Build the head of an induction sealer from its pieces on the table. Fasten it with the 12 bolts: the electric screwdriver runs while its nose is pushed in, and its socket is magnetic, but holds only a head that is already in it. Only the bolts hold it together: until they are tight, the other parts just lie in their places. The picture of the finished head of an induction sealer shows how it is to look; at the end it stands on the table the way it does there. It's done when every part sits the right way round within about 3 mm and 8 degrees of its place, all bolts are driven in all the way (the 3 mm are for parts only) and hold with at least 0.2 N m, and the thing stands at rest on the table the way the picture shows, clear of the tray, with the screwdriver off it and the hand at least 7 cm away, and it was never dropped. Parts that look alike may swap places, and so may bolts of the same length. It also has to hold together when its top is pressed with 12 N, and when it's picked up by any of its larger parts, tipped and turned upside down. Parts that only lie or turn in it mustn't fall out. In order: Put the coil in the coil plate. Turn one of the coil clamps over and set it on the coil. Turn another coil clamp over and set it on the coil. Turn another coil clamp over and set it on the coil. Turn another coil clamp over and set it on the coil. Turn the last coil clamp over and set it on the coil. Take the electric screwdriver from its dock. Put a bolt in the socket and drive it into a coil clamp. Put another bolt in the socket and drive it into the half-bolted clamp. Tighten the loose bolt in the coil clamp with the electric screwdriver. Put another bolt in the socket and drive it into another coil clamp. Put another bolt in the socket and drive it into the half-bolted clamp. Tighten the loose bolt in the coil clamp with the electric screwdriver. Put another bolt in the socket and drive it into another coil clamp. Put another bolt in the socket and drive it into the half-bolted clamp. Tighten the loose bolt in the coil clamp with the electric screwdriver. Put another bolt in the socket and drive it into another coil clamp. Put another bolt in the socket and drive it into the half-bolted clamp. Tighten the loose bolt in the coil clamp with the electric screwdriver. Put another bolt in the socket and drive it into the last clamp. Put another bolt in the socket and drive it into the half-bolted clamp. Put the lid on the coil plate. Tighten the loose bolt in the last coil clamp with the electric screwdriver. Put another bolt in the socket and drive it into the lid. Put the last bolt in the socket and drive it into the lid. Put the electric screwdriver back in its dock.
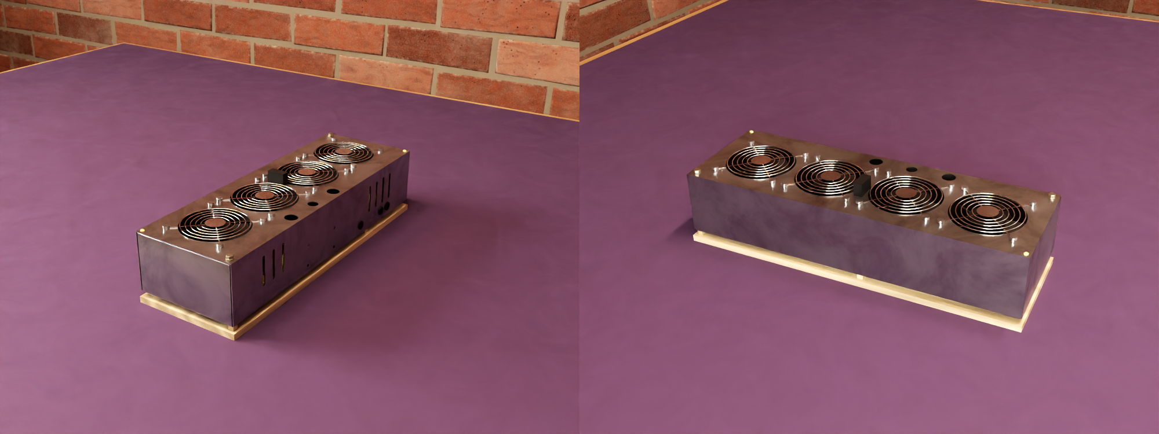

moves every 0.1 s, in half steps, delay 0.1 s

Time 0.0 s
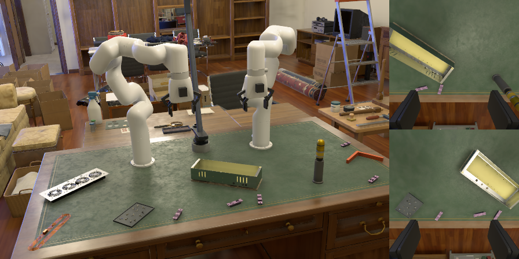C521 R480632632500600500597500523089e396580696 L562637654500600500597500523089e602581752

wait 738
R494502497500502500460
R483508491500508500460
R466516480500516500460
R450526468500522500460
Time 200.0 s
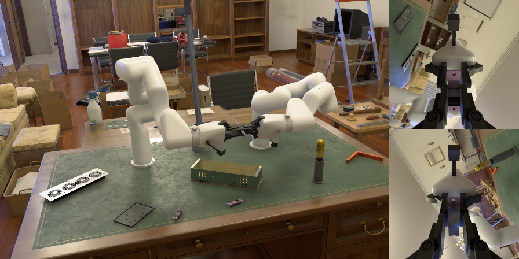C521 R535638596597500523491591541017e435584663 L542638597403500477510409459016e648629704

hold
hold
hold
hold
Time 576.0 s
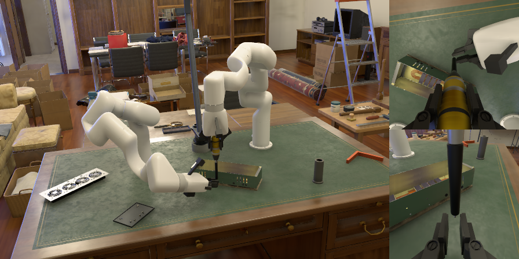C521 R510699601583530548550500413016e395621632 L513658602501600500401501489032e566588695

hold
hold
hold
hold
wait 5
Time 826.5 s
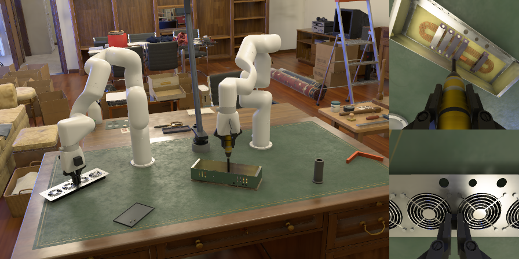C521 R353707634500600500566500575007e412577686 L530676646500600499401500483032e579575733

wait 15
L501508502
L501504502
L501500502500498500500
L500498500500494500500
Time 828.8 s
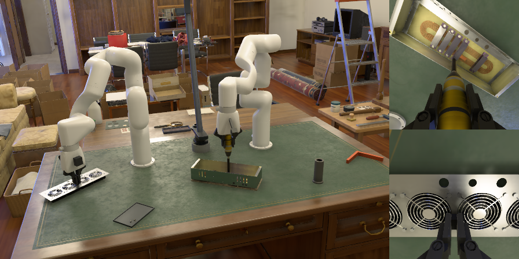C521 R353707634500600500566500575007e412577686 L530675646500600499402500479032e579575733

L499490498
hold
hold
hold
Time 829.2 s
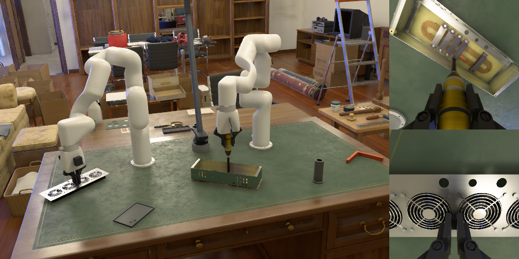C521 R353707634500600500566500575007e412577686 L529674645500600499402500478032e579575733

L500498500498500501500
hold
hold
L499498498
hold
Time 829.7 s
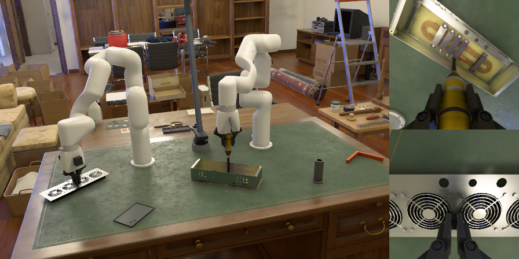C521 R353707634500600500566500575007e412577686 L530674646500600499402500478032e579575733

hold
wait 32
L499494498
L499480498
L500462500
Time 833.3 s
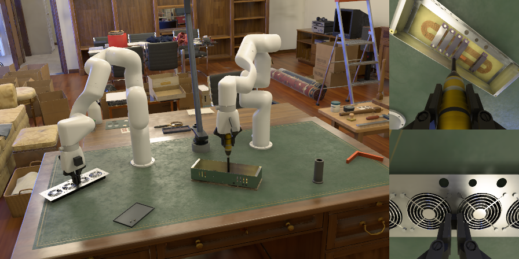C521 R353707634500600500566500575007e412577686 L529672645500600499402500478032e579575733

L500440500
L506426499
L524420489500494500500
L548430480502486499500
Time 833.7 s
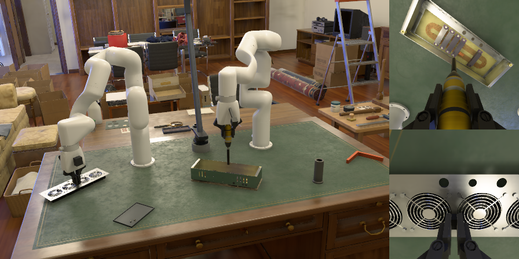C521 R353707634500600500566500575007e412577686 L531659645500600498403499477032e580576739

L575452467503478501500e512500500
L592468460502474499500
L602482456502470499500
L601488455500470500500
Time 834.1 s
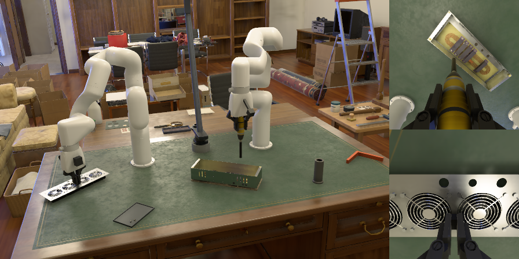C521 R353707634500600500566500575007e412577686 L548651637500600499408500461032e582576738

L605494455500470500500
L603496455500472500500
L600498453500472500500
L597500452500470500500
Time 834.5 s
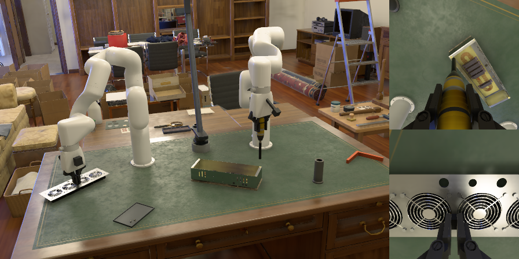C521 R353707634500600500566500575007e412577686 L569651628500600499418499443032e582575734

L595498453500472500500
L597498457500472500500
L587498463500476500500
L567500472500480500500
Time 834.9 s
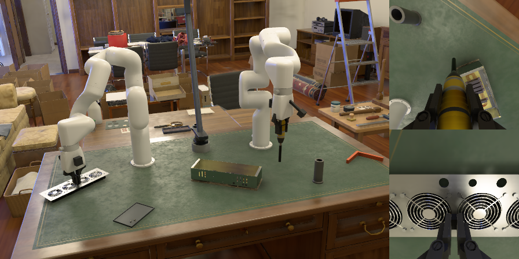C521 R354707634500600500566500575007e412577686 L588651620499600500431499428032e583576726

L546498479499486498500
L532500487499492498500
L514498492
L506500499500498500500
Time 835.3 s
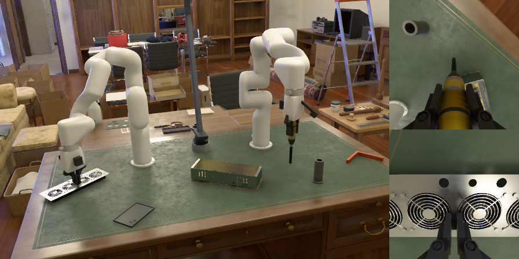C521 R354707634500600500566500575007e412577686 L596651616500600499436500423032e584576722

hold
hold
L498498501502500499500
hold
L499498498
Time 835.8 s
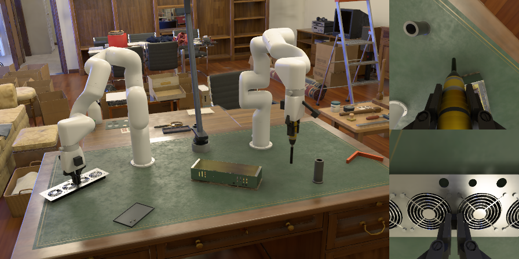C521 R354707634500600500566500575007e412577686 L595651617500600500436500423032e584576722

hold
hold
hold
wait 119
R500490500
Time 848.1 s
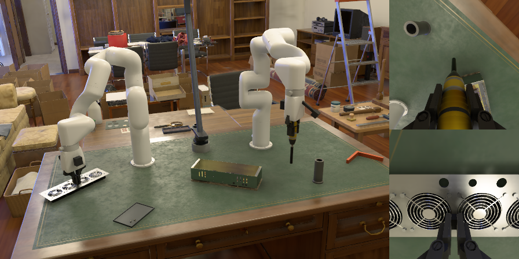C521 R353707634500600500566500575007e412577686 L595651616501600500436500423032e584576722

R500476500
R499446498
R499418498e582496511
R500394500
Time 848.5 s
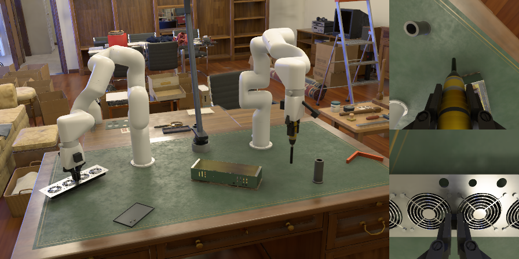C521 R354697634500600500566500575007e421576688 L595651616501600500436500423032e584576722

R505390502500498500500
R506384499
R507384496500496500500
R509384500500496500500
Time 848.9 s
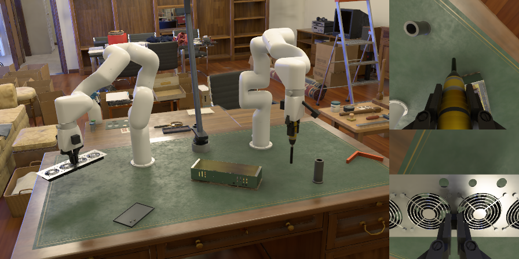C521 R355675634500600499565501576007e438577692 L595651616501600500436500423032e584576722

R513382502500494500500
R518384504502494499500e544514512
R524384502502494499500
R531386501500490500500
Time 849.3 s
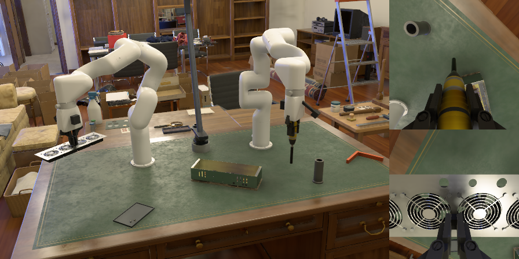C521 R359652635500600500561500579007e447580695 L595651616501600500436500423032e584576722

R537392504500488500500
R547396506500484500500
R558402504500482500500e529514516
R572416505502478499500
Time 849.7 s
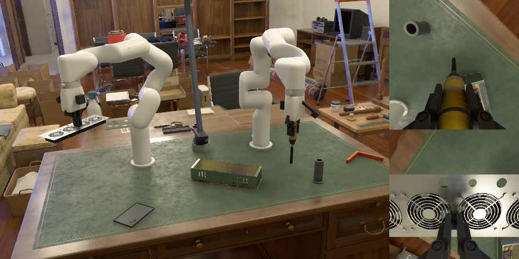C521 R368632636499600499553501585007e454583699 L595651616501600500436500423032e584576722

R588432506502472499500
R601454505500468500500
R609474505500466500500e545536543
R614488507502464499500
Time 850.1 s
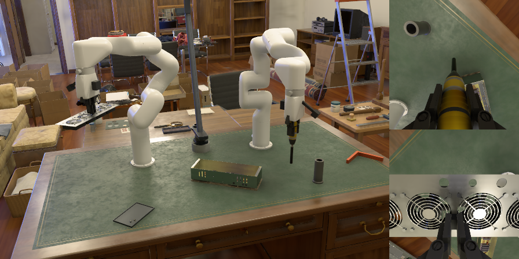C521 R388622637499600499534501594007e462588707 L595651616501600500436500423032e584576722

R612494508502464499500
R606498509502466499500
R611500506500466500500e525540552
R614498507500464500500
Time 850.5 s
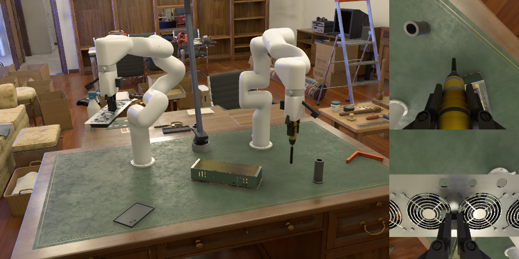C521 R411622639499600500509500600007e469597718 L595651616501600500436500423032e584576722

R611498506500466500500
R610498507501466497500e504528544
R612498508502464499500
R611498509500466500500
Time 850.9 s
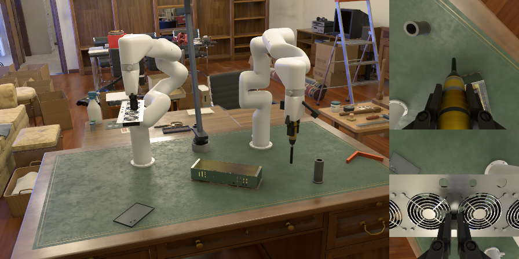C521 R434622640500600500484500599007e470603727 L595651616501600500436500423032e584576722

R610500507500466500500
R611500506499466498500e492514527
R614500507501464497500
R613498505500464500500
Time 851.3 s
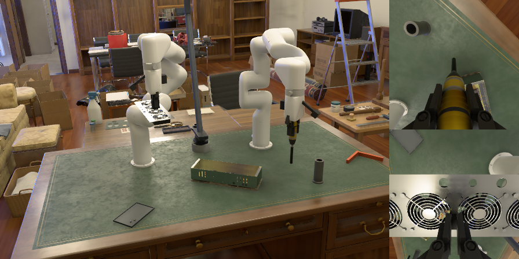C521 R457623642500600500460500592007e468606734 L595651616501600500436500423032e584576722

R615498504500464500500e492498509
R612496503500466500500
R612494503499466498500
R612494503499466498500e495488491
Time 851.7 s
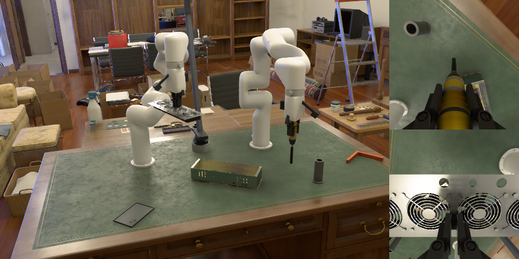C521 R480622643499600500439500579007e466605735 L595651616501600500436500423032e584576722

R613496505499466498500
R613502505500466500500
R609508505502466499500e504488479
R604528506502466499500
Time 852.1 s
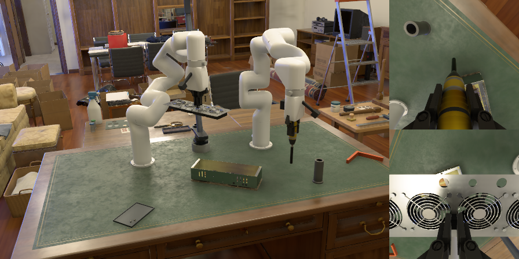C521 R503623645499600500421500562007e466603731 L595651616501600500436500423032e584576722

R597552505499470498500
R580574503499476498500
R566588504499480498500e519530513
R551598501500484500500
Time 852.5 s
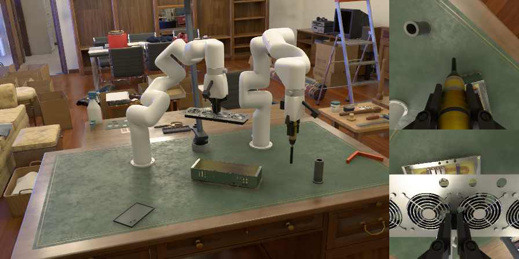C521 R521637646500600501411500545007e469606731 L595651616501600500436500423032e584576722

R539598501499488498500
R530604499499490498500
R521608500497494499500e515540522
R513608499498496501500
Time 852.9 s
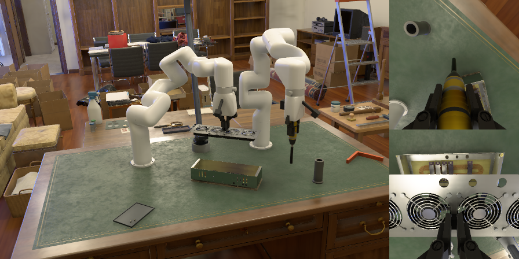C521 R528658647500600500408500538007e472612735 L595651616501600500436500423032e584576722

R511614499e502518512
R504600495
R498582497
R496562497
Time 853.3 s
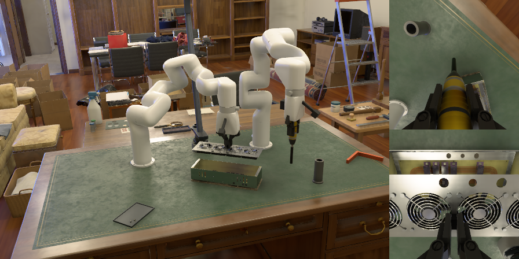C521 R530679647500600501407500537007e473616737 L595651616501600500436500423032e584576722

R496540497e499502503
R498522497
R499508498
hold
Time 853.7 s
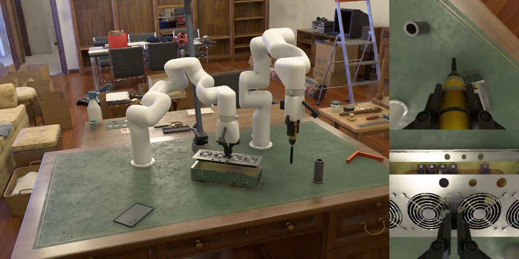C521 R530686647500600500407500537007e474617737 L595651616501600500436500423032e584576722

hold
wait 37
R498498492
R493500479e503486485
R490506469e503474473
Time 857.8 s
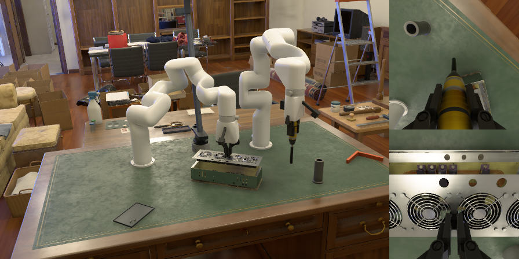C521 R529686646500600500407500537007e474616736 L595651616501600500436500423032e584576722

R490514469
R492526477e508492482
R496534489
R499530494
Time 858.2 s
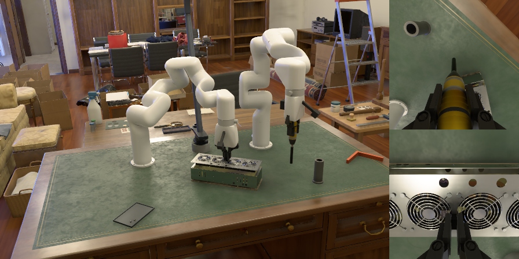C521 R528690640500600500407500537007e475614732 L595651616501600500436500423032e584576722

R500522500
R500510500
R501504502
R503502501
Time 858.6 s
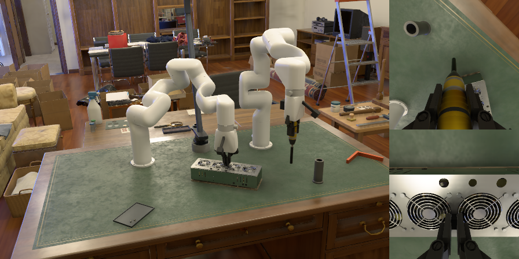C521 R527694640500600500407500537007e476615732 L595651616501600500436500423032e584576722

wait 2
R503500501500498500500
hold
R501500502500500500500e496492497
hold
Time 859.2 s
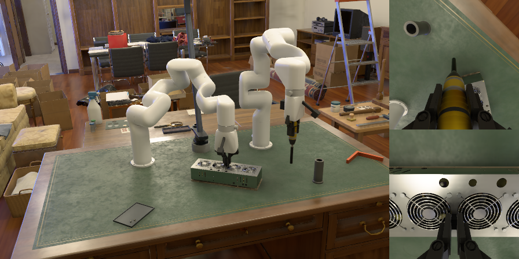C521 R528695640500600500407500537007e476614731 L595651616501600500436500423032e584576722

R500502500
hold
R502504499
hold
hold
R500504500
hold
hold
hold
R501504502
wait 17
R501502502
R500498500
hold
R502498499
R503498501
hold
R501498502
R498500501
R500500500
R499500498
R502500499
